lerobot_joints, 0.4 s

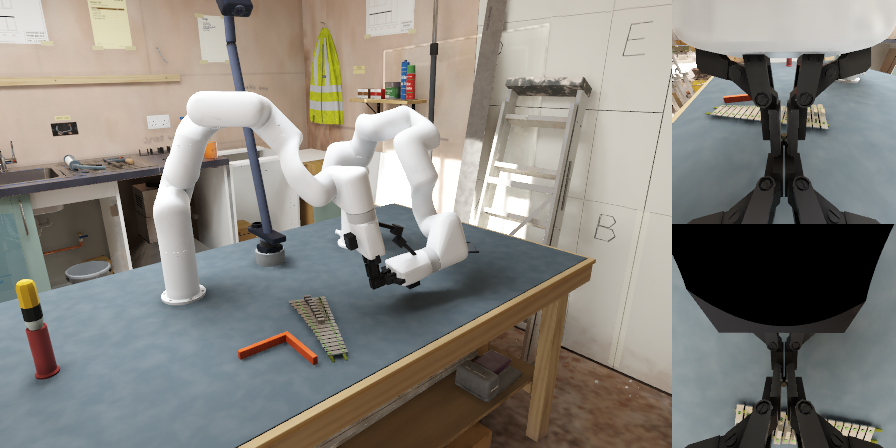R joints 69 21 -29 115 27 39 127, 467 52 114, 5 20 -98, 97 -26 -1, 6. L joints 20 40 -18 116 82 94 -157, 472 71 73, -25 -95 -19, -97 26 0, 2. Camera 1304 -710 613, -75 58 -31, 61 79 -2
{"right_j1.pos": 69.0, "right_j2.pos": 21.4, "right_j3.pos": -29.3, "right_j4.pos": 114.9, "right_j5.pos": 27.3, "right_j6.pos": 39.3, "right_j7.pos": 126.9, "right_grip.pos": 6, "left_j1.pos": 19.8, "left_j2.pos": 40.4, "left_j3.pos": -17.9, "left_j4.pos": 115.6, "left_j5.pos": 82.3, "left_j6.pos": 94.1, "left_j7.pos": -156.7, "left_grip.pos": 2}

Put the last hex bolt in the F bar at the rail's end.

{"right_j1.pos": 69.0, "right_j2.pos": 21.4, "right_j3.pos": -29.3, "right_j4.pos": 114.9, "right_j5.pos": 27.3, "right_j6.pos": 39.4, "right_j7.pos": 127.0, "right_grip.pos": 0, "left_j1.pos": 19.8, "left_j2.pos": 40.4, "left_j3.pos": -17.9, "left_j4.pos": 115.6, "left_j5.pos": 82.3, "left_j6.pos": 94.1, "left_j7.pos": -156.7, "left_grip.pos": 13}
